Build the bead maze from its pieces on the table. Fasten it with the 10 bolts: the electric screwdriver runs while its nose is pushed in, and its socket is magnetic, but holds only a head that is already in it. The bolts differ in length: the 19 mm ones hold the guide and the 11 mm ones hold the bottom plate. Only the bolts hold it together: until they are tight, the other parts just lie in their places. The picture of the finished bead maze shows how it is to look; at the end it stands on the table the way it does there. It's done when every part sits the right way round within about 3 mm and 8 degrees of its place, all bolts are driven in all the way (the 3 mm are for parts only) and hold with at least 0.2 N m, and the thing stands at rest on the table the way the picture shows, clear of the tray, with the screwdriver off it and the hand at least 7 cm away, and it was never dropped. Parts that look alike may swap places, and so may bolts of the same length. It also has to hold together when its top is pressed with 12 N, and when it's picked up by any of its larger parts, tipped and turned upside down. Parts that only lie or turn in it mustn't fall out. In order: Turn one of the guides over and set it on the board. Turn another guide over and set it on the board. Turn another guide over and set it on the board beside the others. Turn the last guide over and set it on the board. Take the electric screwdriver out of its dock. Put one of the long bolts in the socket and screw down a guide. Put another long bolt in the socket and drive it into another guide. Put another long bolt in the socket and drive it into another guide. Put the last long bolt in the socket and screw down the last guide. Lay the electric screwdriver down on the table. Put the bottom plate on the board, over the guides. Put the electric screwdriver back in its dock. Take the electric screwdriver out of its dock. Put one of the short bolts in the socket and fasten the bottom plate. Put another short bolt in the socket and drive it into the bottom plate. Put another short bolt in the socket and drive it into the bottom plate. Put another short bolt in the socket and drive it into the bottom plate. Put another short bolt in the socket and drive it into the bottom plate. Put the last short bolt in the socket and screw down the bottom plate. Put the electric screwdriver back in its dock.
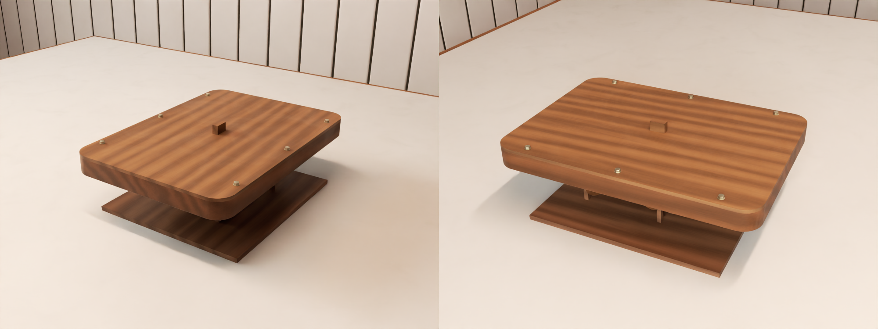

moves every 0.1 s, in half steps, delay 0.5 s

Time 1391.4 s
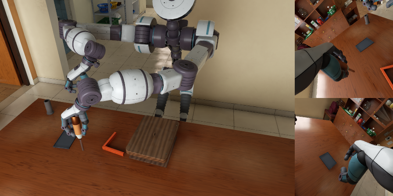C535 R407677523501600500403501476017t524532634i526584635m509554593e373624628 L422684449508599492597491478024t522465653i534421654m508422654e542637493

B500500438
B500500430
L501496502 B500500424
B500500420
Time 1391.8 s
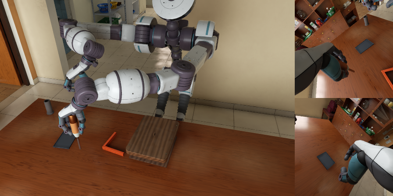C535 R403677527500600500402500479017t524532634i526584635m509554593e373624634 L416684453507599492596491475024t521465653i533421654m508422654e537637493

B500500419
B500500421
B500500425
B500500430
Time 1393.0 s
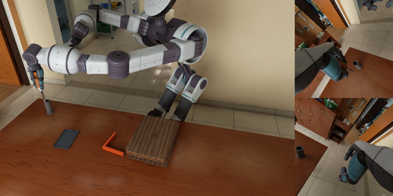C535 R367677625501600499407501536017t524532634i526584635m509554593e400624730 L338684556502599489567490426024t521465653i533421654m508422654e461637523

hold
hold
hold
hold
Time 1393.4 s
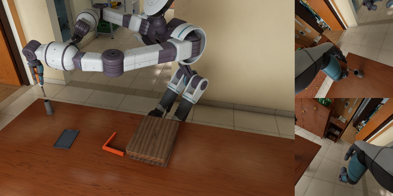C535 R367677634501600499409501541017t524532634i526584635m509554593e405624737 L334683566501599489563490423024t521465653i533421654m508422654e456637527

hold
hold
hold
hold
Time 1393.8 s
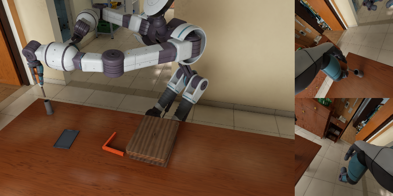C535 R367677633501600500409501541017t524532634i526584635m509554593e405624737 L334684566501599489563491423024t521465653i533421654m508422654e456637527

hold
Lt501477493
hold
hold
Li499512496
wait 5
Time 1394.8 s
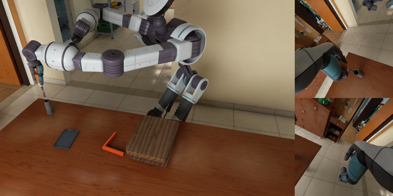C535 R367677633501600500409501541017t524532634i526584635m509554593e405624737 L334684566501599489563491423024t521465653i533421654m508422654e456637527

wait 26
Lt502477493
hold
hold
hold
hold
hold
hold
L502500501
L502504501
L502510501e502494496
L504518502
L504526502e504500493
L504538502
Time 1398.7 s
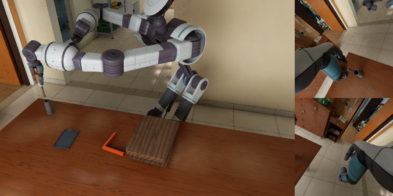C535 R367677633501600500409501541017t524532634i526584635m509554593e405624737 L334684566501599489563491423023t521465653i534421654m508422654e456637527

L502542501
L502550501
L500552500i497512496
L501554498
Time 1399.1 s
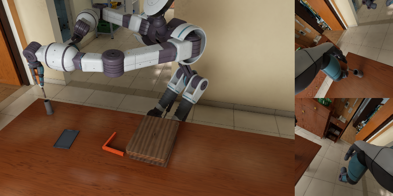C535 R367677633501600500409501541017t524532634i526584635m509554593e405624737 L334686566501599489563491423023t521465653i534421654m508422654e457637526

L501552498
L500546500
L501538503
L501526503
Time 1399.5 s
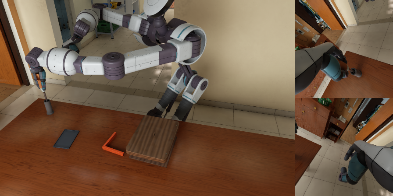C535 R367677633501600500409501541017t524532634i526584635m509554593e405624737 L335695566501599489563491423023t521465653i534421654m508422654e457641525

L500512500
L500504500
hold
hold
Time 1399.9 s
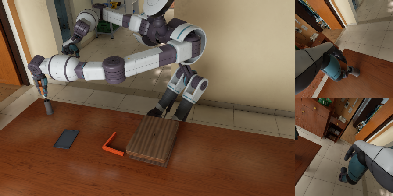C535 R367677633501600500409501541017t524532634i526584635m509554593e405624737 L335706566501599489563491423024t521465652i533421654m508422654e457646526

hold
hold
L500500500
L500504500
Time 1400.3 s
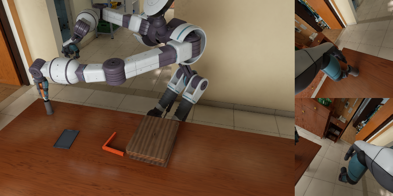C535 R367677633501600500409501541017t524532634i526584635m509554593e405624737 L335710566501599489563491423024t521465652i533421654m508422654e457649526

L502508501
L502508501
L500506500
L500506500
L500506500
L500508500
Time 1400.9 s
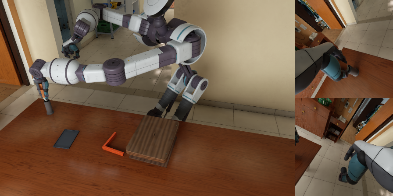C535 R367677633501600500409501541017t524532634i526584635m509554593e405624737 L335711566501599489563491423024t521465652i533421654m508422654e457649526

L500506500
L502506501
L500498500t501477493i499512496
L500496500
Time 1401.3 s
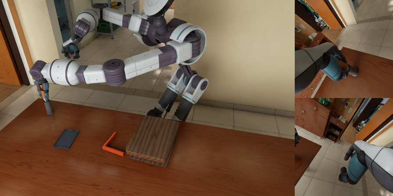C535 R367677633501600500409501541017t524532634i526584635m509554593e405624737 L335713566501599489563491423024t521465652i533421654m508422654e457650527

hold
hold
hold
hold
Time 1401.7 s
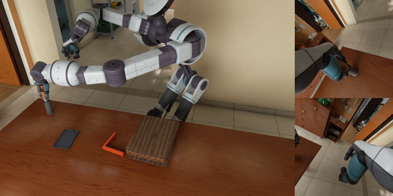C535 R367677633501600500409501541017t524532634i526584635m509554593e405624737 L335715566501599489563491423023t521465652i533421654m508422654e457651527

hold
L500500500t501488497i499506498m500506498
Lt500499500i500501500m500501500
Lt500501500i500499500m500499500
hold
L500498500t500500499i500499500m500499500
Lt500501500i500499500m500499500
Lt500504500i500495500m500495500
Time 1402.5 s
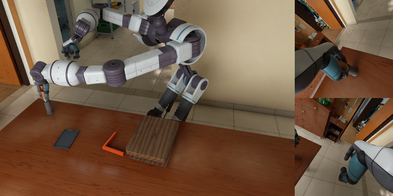C535 R367677633501600500409501541017t524532634i526584635m509554593e405624737 L335714566501599489563491423024t521465653i533421654m508422654e457651527

Lt500509500i500489500m500488499
Lt500511500i500487500m501485499
Lt500511500i500487500m501487500
Lt501510501i500489501m501490501
Li500494501
Li500497500
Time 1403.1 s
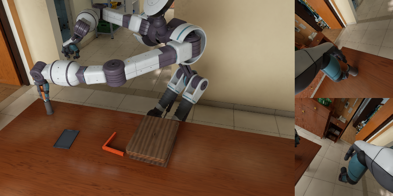C535 R367677633501600500409501541017t524532634i526584635m509554593e405624737 L335714566501599489563491423033t521470653i534416654m508417654e457651527

Lt500501500
hold
hold
L500494500
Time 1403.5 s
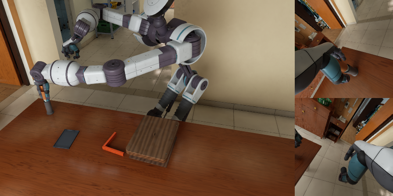C535 R367677633501600500409501541017t524532634i526584635m509554593e405624737 L335714566501599489563491423062t521483653i534400655m509401654e457651527

L500484500
L500468500
L501450498
L501436498
L500426500
L499420502
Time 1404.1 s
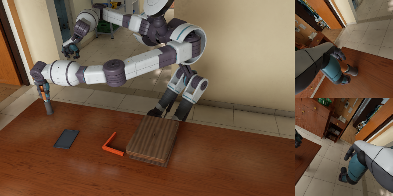C535 R367677633501600500409501541017t524532634i526584635m509554593e405624737 L335714566501599489563491423066t521485653i534399654m509399655e457651527

L499418502
L499422502
L499428502
L500442500
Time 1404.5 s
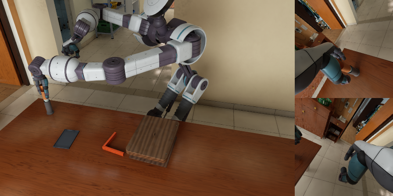C535 R367677633501600500409501541017t524532634i526584635m509554593e405624737 L335705566501599489563491423066t521485653i534399654m509399655e457646526

L500460500
L500478500
hold
hold
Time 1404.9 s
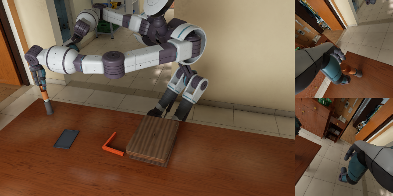C535 R367677633501600500409501541017t524532634i526584635m509554593e405624737 L335689566501599489563491423066t521485653i534399654m509399655e457637525

hold
hold
hold
hold
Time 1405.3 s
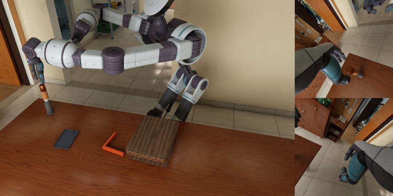C535 R367677633501600500409501541017t524532634i526584635m509554593e405624737 L335679566501599489563491423066t521485653i534399654m509399655e457632526

hold
hold
hold
hold
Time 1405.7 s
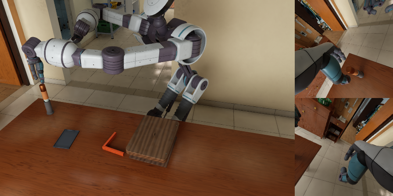C535 R367677633501600500409501541017t524532634i526584635m509554593e405624737 L335679566501599489563491423066t521485653i534399654m509399655e457632526

hold
hold
hold
hold
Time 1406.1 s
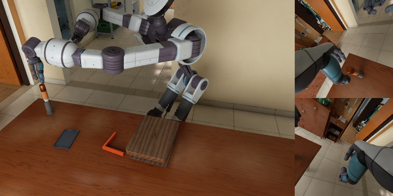C535 R367677633501600500409501541017t524532634i526584635m509554593e405624737 L335679566501599489563491423066t521485653i534399654m509399655e457632526

done
